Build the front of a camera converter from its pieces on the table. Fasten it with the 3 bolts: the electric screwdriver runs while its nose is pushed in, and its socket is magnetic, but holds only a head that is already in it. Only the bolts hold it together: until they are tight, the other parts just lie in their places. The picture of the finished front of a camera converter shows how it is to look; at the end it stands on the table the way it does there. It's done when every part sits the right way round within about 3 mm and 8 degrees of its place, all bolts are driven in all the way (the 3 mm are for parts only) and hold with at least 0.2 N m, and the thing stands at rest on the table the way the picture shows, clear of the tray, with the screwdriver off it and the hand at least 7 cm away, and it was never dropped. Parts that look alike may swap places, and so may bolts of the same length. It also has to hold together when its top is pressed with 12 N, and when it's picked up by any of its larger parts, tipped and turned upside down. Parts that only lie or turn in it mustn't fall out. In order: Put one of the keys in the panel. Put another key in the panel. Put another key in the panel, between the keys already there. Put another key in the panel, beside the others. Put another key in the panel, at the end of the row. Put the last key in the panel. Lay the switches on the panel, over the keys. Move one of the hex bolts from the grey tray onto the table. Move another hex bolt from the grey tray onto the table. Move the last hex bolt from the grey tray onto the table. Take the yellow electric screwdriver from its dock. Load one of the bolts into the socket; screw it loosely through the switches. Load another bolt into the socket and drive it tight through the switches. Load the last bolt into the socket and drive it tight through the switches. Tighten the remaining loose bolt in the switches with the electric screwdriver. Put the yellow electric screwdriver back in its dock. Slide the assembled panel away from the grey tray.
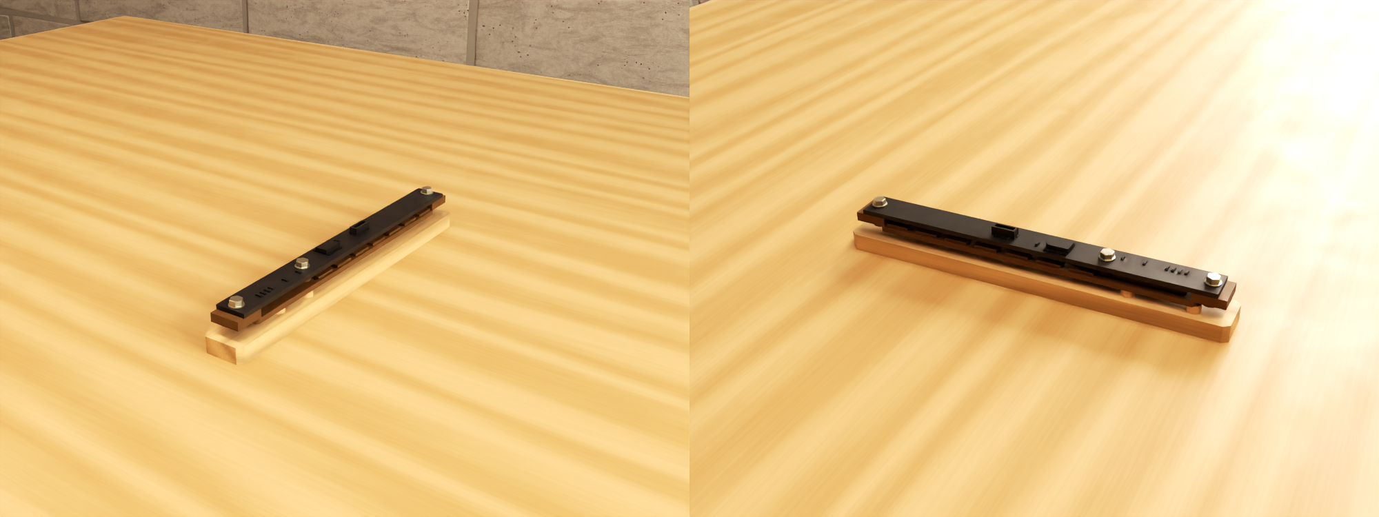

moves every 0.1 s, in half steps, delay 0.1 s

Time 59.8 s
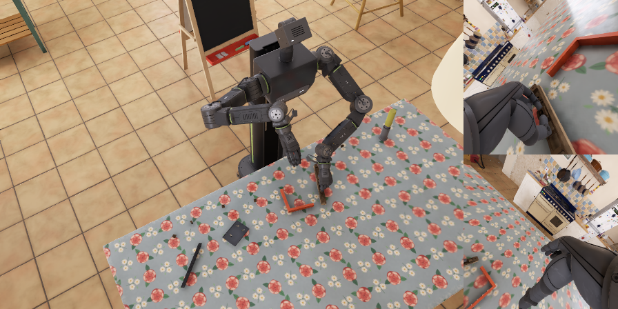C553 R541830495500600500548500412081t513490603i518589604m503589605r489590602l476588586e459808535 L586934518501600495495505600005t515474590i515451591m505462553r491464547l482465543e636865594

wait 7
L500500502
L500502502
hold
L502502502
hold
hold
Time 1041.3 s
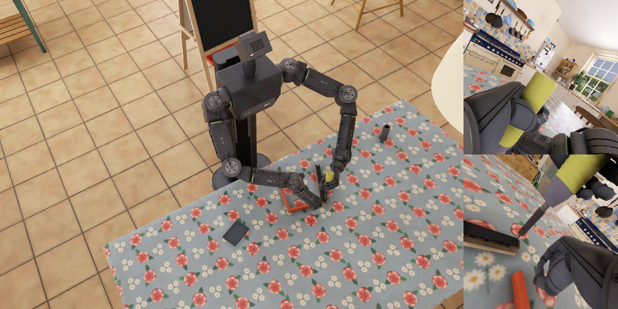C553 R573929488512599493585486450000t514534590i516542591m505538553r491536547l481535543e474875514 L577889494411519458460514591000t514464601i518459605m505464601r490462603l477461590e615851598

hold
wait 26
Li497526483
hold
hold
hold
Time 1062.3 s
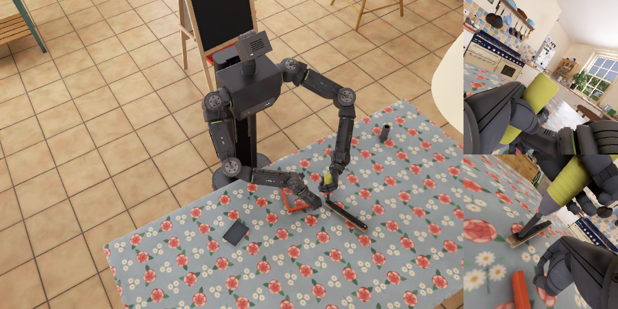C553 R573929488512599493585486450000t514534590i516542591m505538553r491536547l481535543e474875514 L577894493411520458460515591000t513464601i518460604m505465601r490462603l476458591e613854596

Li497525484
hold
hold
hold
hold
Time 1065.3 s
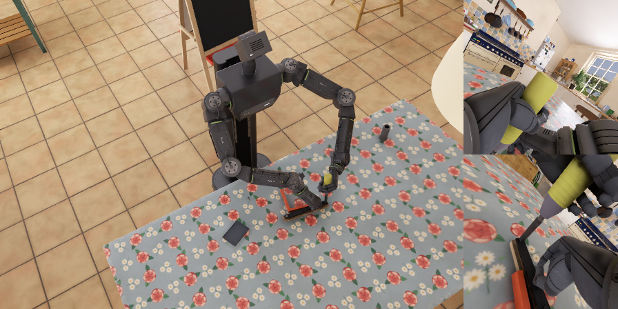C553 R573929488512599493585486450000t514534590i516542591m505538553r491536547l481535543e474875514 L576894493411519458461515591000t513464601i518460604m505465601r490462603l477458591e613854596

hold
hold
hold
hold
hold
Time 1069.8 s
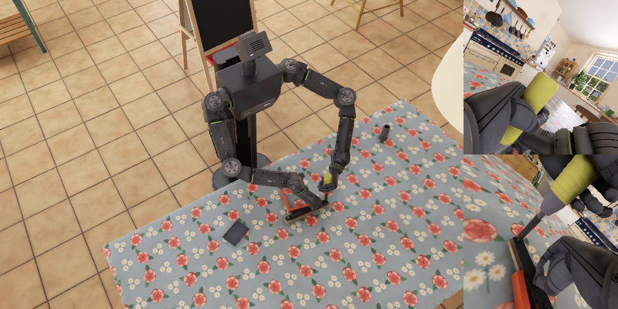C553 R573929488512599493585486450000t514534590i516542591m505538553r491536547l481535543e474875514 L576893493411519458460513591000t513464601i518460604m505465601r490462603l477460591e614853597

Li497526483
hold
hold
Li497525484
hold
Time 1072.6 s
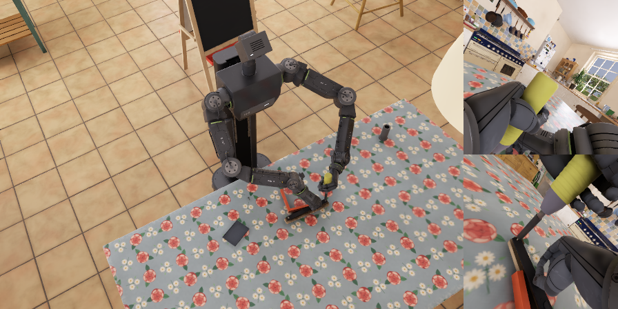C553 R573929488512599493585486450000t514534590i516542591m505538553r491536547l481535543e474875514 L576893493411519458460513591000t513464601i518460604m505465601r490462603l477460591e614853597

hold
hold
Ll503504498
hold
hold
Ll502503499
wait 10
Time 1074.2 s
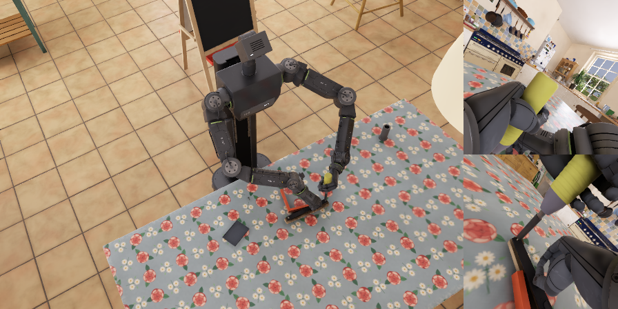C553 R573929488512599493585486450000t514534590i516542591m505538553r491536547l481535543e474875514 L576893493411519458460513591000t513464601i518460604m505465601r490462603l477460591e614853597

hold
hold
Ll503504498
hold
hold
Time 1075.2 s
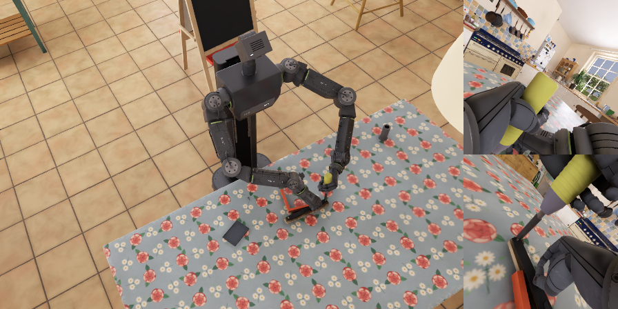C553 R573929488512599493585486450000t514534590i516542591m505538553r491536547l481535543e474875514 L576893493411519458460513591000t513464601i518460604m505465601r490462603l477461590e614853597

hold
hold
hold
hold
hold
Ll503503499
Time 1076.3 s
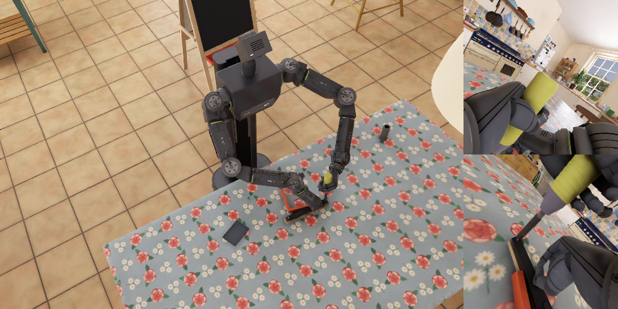C553 R573929488512599493585486450000t514534590i516542591m505538553r491536547l481535543e474875514 L576893493411519458460513591000t513464601i518460604m505465601r490462603l477460591e614853597

hold
hold
hold
hold
hold
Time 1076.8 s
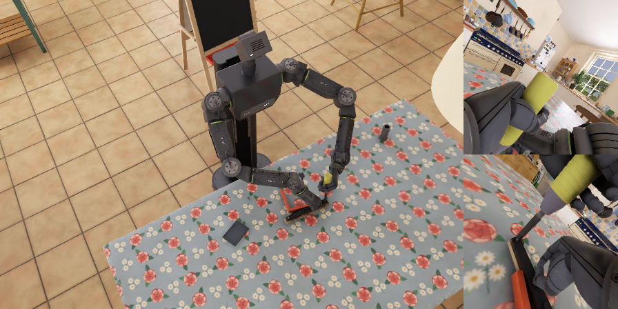C553 R573929488512599493585486450000t514534590i516542591m505538553r491536547l481535543e474875514 L576893493411519458460513591000t513464601i518460604m505465601r490462603l477461590e614853597

hold
hold
hold
hold
hold
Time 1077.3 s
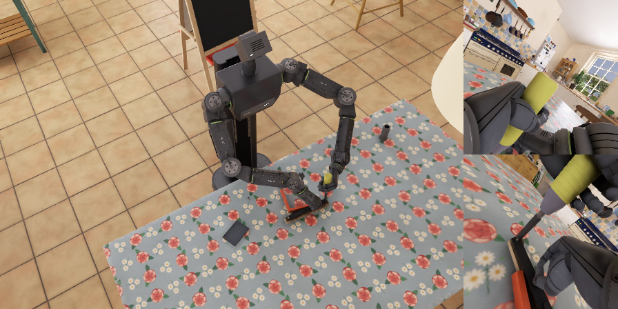C553 R573929488512599493585486450000t514534590i516542591m505538553r491536547l481535543e474875514 L576893493411519458460513591000t513464601i518460604m505465601r490462603l477461590e614853597

hold
hold
hold
hold
hold
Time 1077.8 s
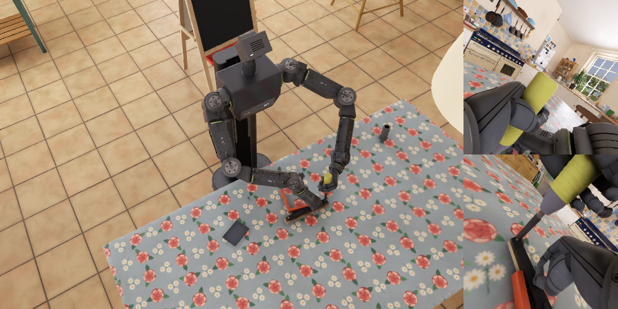C553 R573929488512599493585486450000t514534590i516542591m505538553r491536547l481535543e474875514 L576893493411519458460513591000t513464601i518460604m505465601r490462603l477461590e614853597

hold
hold
hold
hold
hold
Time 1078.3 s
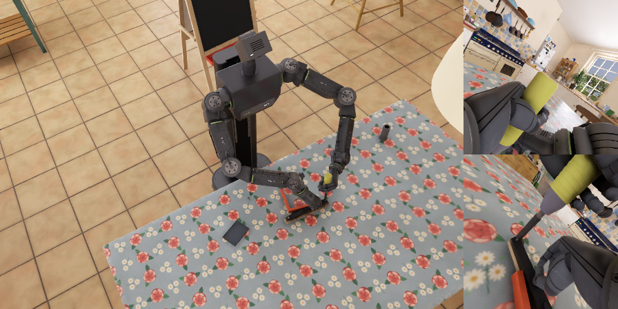C553 R573929488512599493585486450000t514534590i516542591m505538553r491536547l481535543e474875514 L576893493411519458460513591000t513464601i518460604m505465601r490462603l477461590e614853597

hold
hold
hold
hold
hold
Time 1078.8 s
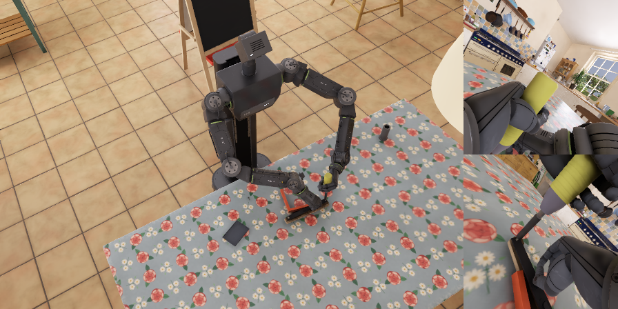C553 R573929488512599493585486450000t514534590i516542591m505538553r491536547l481535543e474875514 L576893493411519458460513591000t513464601i518460604m505465601r490462603l477461590e614853597

hold
hold
hold
hold
hold
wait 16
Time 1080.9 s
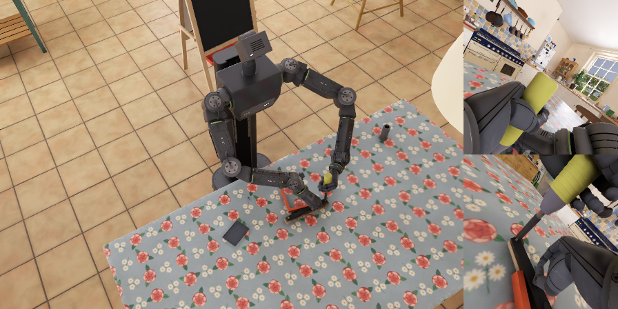C553 R573929488512599493585486450000t514534590i516542591m505538553r491536547l481535543e474875514 L576893493411519458460513591000t513464601i518460604m505465601r490462603l477461590e614853597

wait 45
Ll502502499
hold
hold
hold
hold
hold
hold
hold
hold
hold
hold
hold
hold
hold
hold
hold
hold
hold
hold
Ll501502499
hold
hold
hold
hold
hold
hold
hold
hold
hold
hold
hold
hold
hold
hold
hold
hold
hold
hold
hold
hold
Ll500502499
hold
hold
Ll500502500
hold
hold
hold
Ll501503499
hold
hold
hold
hold
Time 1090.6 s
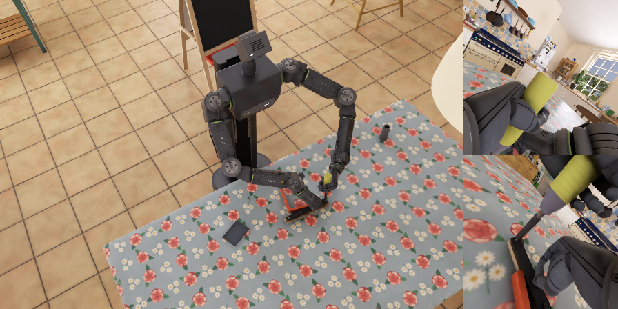C553 R573929488512599493585486450000t514534590i516542591m505538553r491536547l481535543e474875514 L576893493411519458460513591000t513464601i518460604m505465601r490462603l477460591e614853597

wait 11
Ll502503499
hold
hold
hold
Ll502504498
hold
hold
Ll501503499
hold
hold
hold
hold
hold
hold
hold
hold
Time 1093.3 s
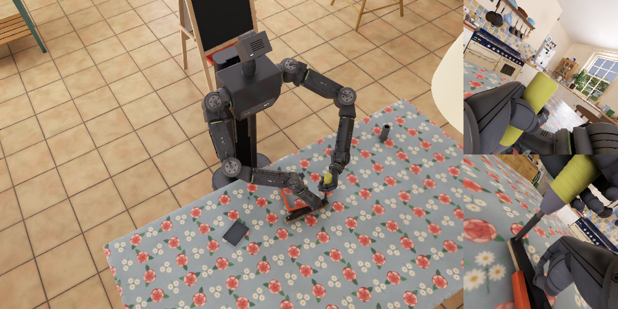C553 R573929488512599493585486450000t514534590i516542591m505538553r491536547l481535543e474875514 L576893493411519458460513591000t513464601i518460604m505465601r490462603l477461590e614853597

hold
hold
hold
hold
hold
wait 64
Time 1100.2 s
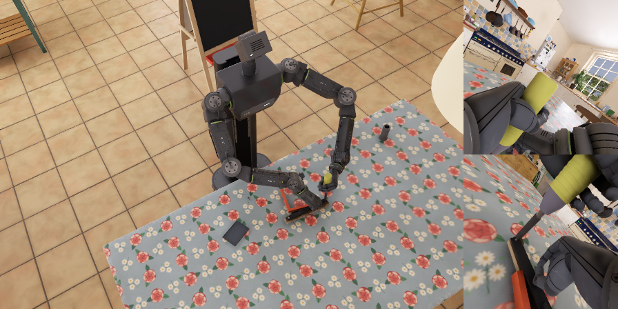C553 R573929488512599493585486450000t514534590i516542591m505538553r491536547l481535543e474875514 L576893493411519458460513591000t513464601i518460604m505465601r490462603l477461590e614853597

hold
hold
hold
hold
hold
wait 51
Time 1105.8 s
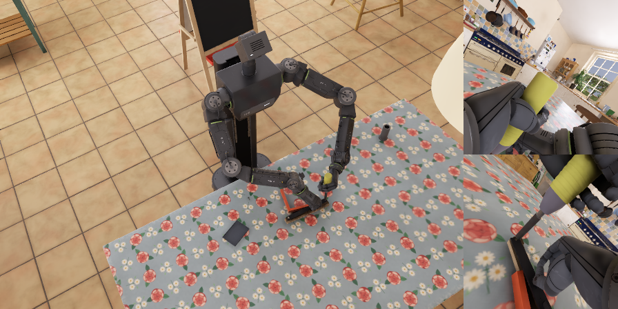C553 R573929488512599493585486450000t514534590i516542591m505538553r491536547l481535543e474875514 L576893493411519458460513591000t513464601i518460604m505465601r490462603l477461590e614853597

hold
L498498500i497526484
hold
L500498498i497525484
L500498496
L500498496
L500498496
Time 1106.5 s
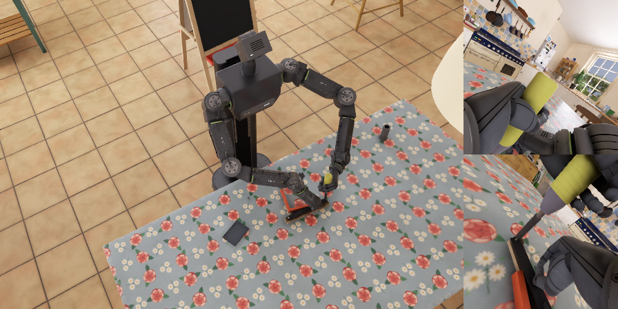C553 R573929488512599493585486450000t514534590i516542591m505538553r491536547l481535543e474875514 L576893493411519458460513591000t514464601i518460605m505465601r490462603l477461590e614853596

L500498494
L500498494
L500498496
L502498496l500502499
hold
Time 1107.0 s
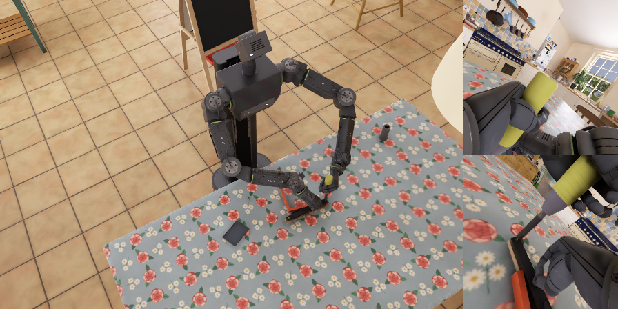C553 R573929488512599493585486450000t514534590i516542591m505538553r491536547l481535543e474875514 L577893492411519458460512591000t514464601i518460605m505465601r490462603l477462590e613852595

hold
hold
hold
hold
L496496502
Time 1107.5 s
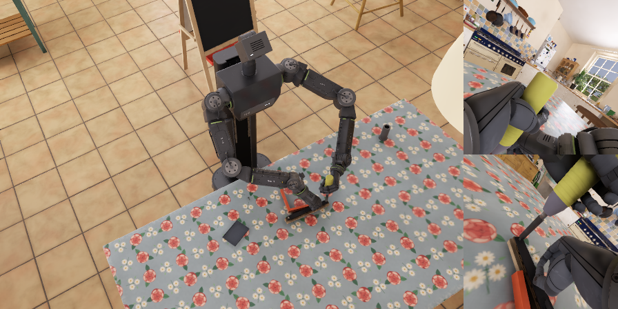C553 R573929488512599493585486450000t514534590i516542591m505538553r491536547l481535543e474875514 L577893491411519458460513591000t513464601i518460605m505465601r490462603l477461590e613853594

hold
hold
hold
hold
hold
Ll499502500
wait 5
Ll501504499
hold
hold
hold
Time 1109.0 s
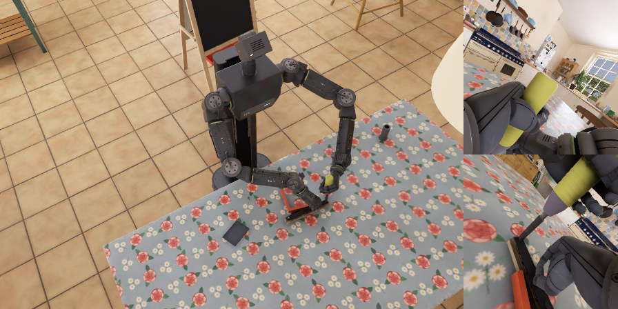C553 R573929488512599493585486450000t514534590i516542591m505538553r491536547l481535543e474875514 L577893491411519458460513591000t513464601i518460605m505465601r490462603l476460591e613853594

hold
Ll502504498
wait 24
Ll500503499
hold
hold
hold
hold
hold
Ll501503499
hold
hold
hold
hold
hold
hold
hold
hold
hold
hold
hold
hold
hold
hold
hold
hold
hold
hold
hold
hold
hold
hold
L500498502500500500500
L502498502l502503499
L504496502500500502500
L504496500500500502500
L504496500500500504500
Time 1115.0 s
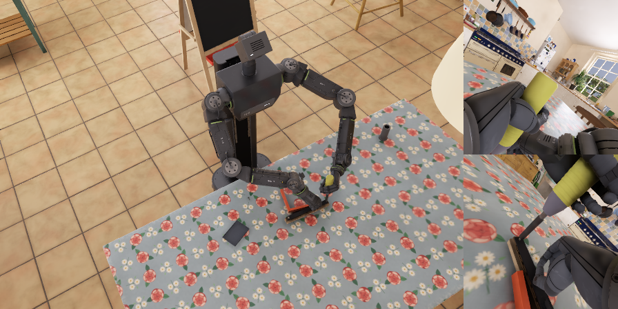C553 R573929488512599493585486450000t514534590i516542591m505538553r491536547l481535543e474875514 L578893491411518458460513591000t513464601i518460605m505465601r490462603l477461591e613853594

L504498500
L502496502500500502500
L502496502500500502500
hold
hold
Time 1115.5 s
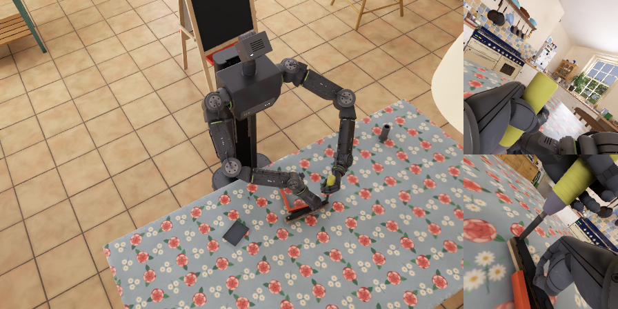C553 R573929488512599493585486450000t514534590i516542591m505538553r491536547l481535543e474875514 L579892491410515458460512591000t513464601i518460605m505465601r490462603l477461591e613853594

hold
hold
hold
hold
hold
hold
hold
hold
Ll503504498
hold
hold
Ll502503499
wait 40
Ll503503498
hold
hold
hold
hold
hold
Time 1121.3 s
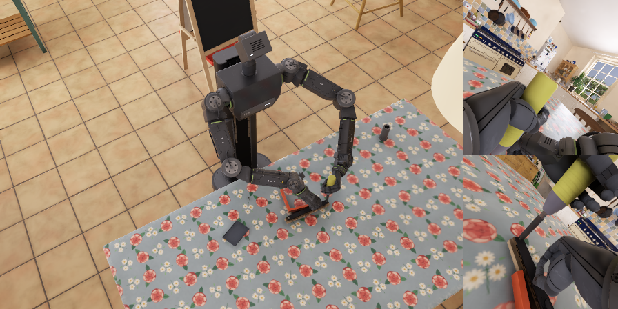C553 R573929488512599493585486450000t514534590i516542591m505538553r491536547l481535543e474875514 L579892491410514458460512591000t513464601i518460604m505465601r490462603l478462590e613853594

Ll501502499
Li497526484
hold
Li497525484
hold
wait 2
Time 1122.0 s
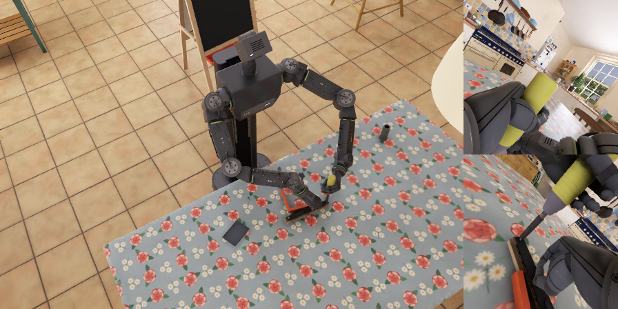C553 R573929488512599493585486450000t514534590i516542591m505538553r491536547l481535543e474875514 L579892491410514458460512591000t513464601i518460605m505465601r490462603l478462590e613853594

Ll500502500
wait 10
Ll502504498
L498498502
L498500502
L498502502l501503499
hold
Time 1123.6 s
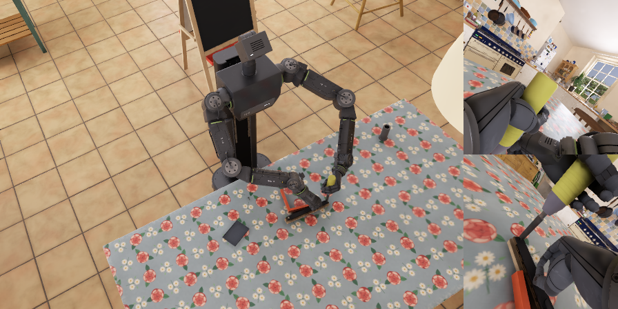C553 R573929488512599493585486450000t514534590i516542591m505538553r491536547l481535543e474875514 L579893491410514458460512591000t513464601i518460605m505465601r490462603l478462590e613853594

L498500502
L498502502
hold
hold
hold
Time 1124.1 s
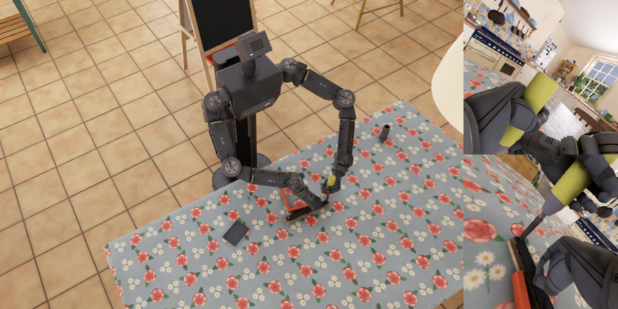C553 R573929488512599493585486450000t514534590i516542591m505538553r491536547l481535543e474875514 L579893491410515458460512591000t514464601i518460605m505465601r490462603l478461591e612853593

hold
Ll500503499
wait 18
Ll499503499
hold
hold
hold
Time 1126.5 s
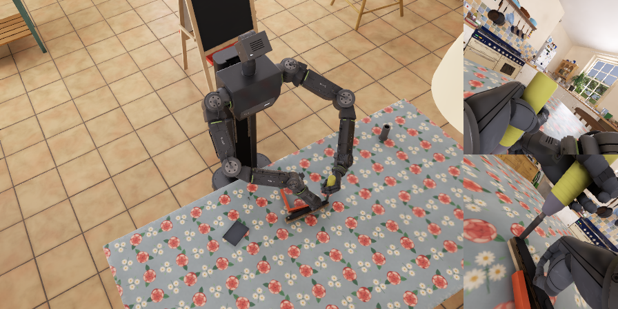C553 R573929488512599493585486450000t514534590i516542591m505538553r491536547l481535543e474875514 L579893491410515458460512591000t514464601i518460605m505465601r490462603l477461591e612853593

hold
hold
hold
hold
hold
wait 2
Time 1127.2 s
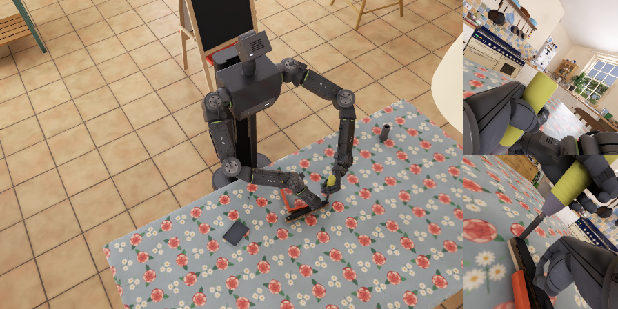C553 R573929488512599493585486450000t514534590i516542591m505538553r491536547l481535543e474875514 L579893491410515458460512591000t514464601i518460605m505465601r490462603l477461591e612853593

hold
hold
hold
hold
hold
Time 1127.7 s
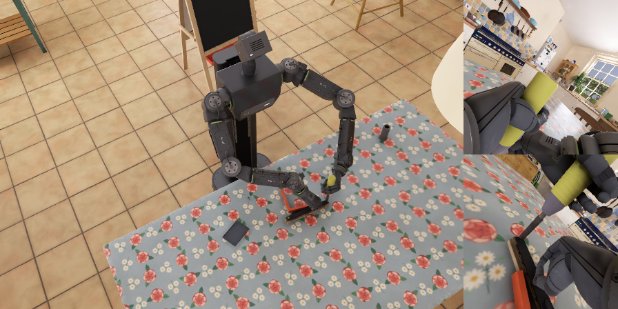C553 R573929488512599493585486450000t514534590i516542591m505538553r491536547l481535543e474875514 L579893491410515458460512591000t514464601i518460605m505465601r490462603l477461591e612853593

hold
hold
hold
hold
hold
hold
hold
hold
hold
hold
hold
hold
hold
Ll499503499
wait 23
L498502502
L498504502
L498506502
L498506502
L498506502
hold
Li497526484
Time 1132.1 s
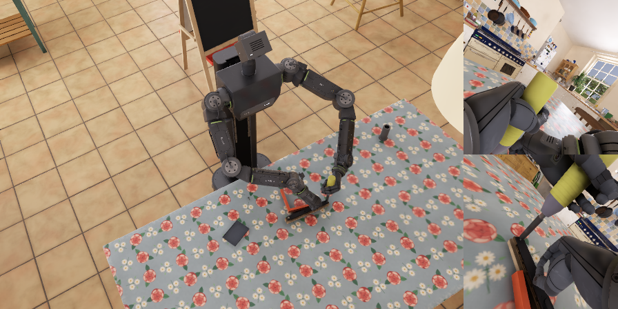C553 R573929488512599493585486450000t514534590i516542591m505538553r491536547l481535543e474875514 L579894491410515458460512591000t514464601i518460605m505465601r490462603l477460591e612854593

Li497527483
Li497525484
hold
hold
hold
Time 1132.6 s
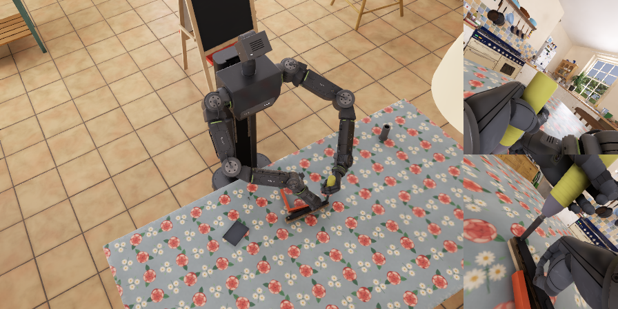C553 R573929488512599493585486450000t514534590i516542591m505538553r491536547l481535543e474875514 L579894491410515458460512591000t514464601i518460605m505465601r490462603l477460591e612854593

hold
hold
Li497526484
hold
Li497525484
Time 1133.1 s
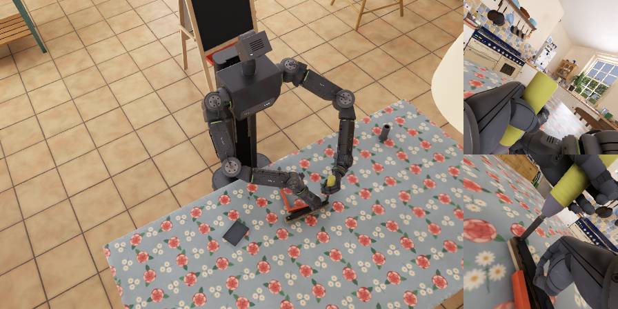C553 R573929488512599493585486450000t514534590i516542591m505538553r491536547l481535543e474875514 L579894491410515458460512591000t514464601i518459605m505465601r490462603l477460591e612854593

hold
hold
hold
Li497526484
hold
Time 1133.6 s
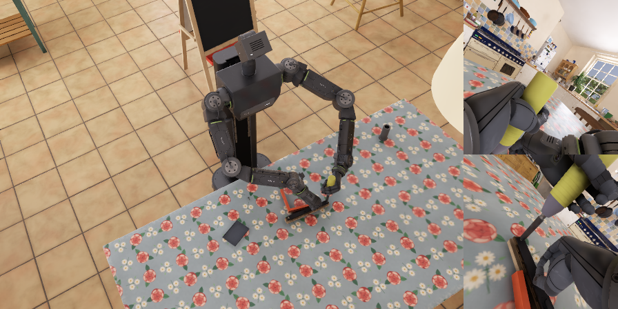C553 R573929488512599493585486450000t514534590i516542591m505538553r491536547l481535543e474875514 L579894491410515458460512591000t514464601i518460605m505465601r490462603l477460591e612854593

Li497525484
hold
L498500504
hold
L498498502
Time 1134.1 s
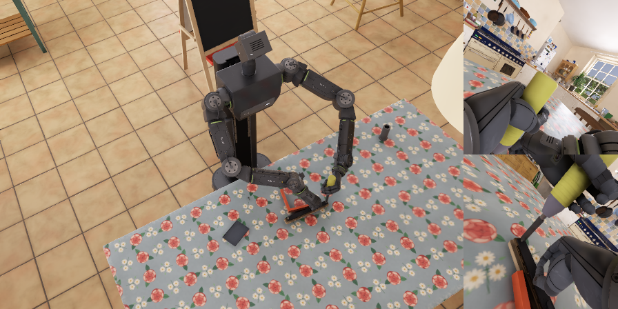C553 R573929488512599493585486450000t514534590i516542591m505538553r491536547l481535543e474875514 L579893491410515458460512591000t514464601i518460605m505465601r490462603l477460591e612854593

hold
hold
hold
hold
hold
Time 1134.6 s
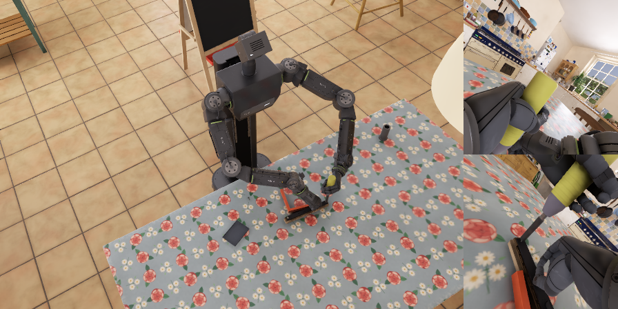C553 R573929488512599493585486450000t514534590i516542591m505538553r491536547l481535543e474875514 L579893491410515458460512591000t513464601i518460605m505465601r490462603l477460591e612854593

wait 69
Li497526484
hold
Li497525484
hold
hold
Ll500504499
hold
hold
hold
